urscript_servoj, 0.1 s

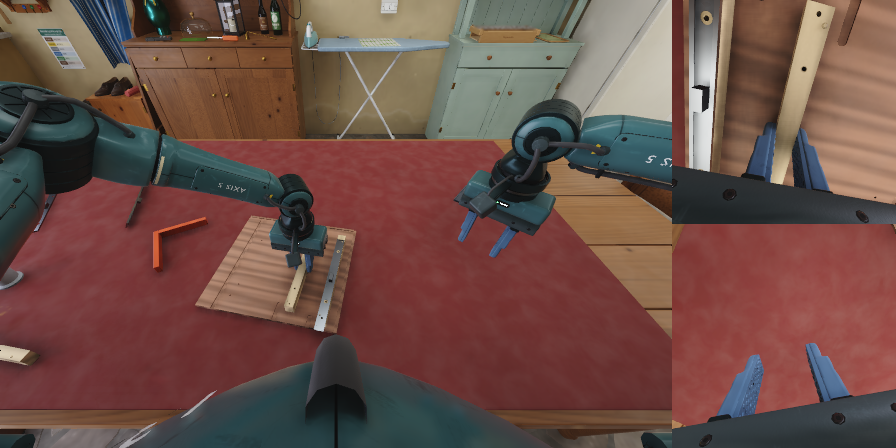R joints 102 59 -102 113 -86 86 -87, 419 -259 172, 1 -1 -100, 64 77 0, 46. L joints 98 16 -127 87 -79 55 -125, 473 76 27, 1 -1 -100, 20 98 0, 18. Torso joints 353. Base. Head 0 45. Camera 109 0 524, 71 0 -71, 0 -100 0
servoj([1.7733, 1.0361, -1.7819, 1.9741, -1.4969, 1.4987, -1.5184]) # right
rq_move(149) # right
servoj([1.7146, 0.2728, -2.2214, 1.5247, -1.3768, 0.9616, -2.1891]) # left
rq_move(213) # left
set_torso([0.353])
set_base([0.000, 0.000, 0.0000])
set_head([0.0004, 0.7837])

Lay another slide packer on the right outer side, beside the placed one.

servoj([1.7817, 1.0335, -1.7775, 1.9705, -1.4877, 1.5085, -1.5199]) # right
servoj([1.6719, 0.3026, -2.1564, 1.5258, -1.4355, 1.0109, -2.1784]) # left
rq_move(254) # left
set_torso([0.349])
set_head([0.0029, 0.7836])
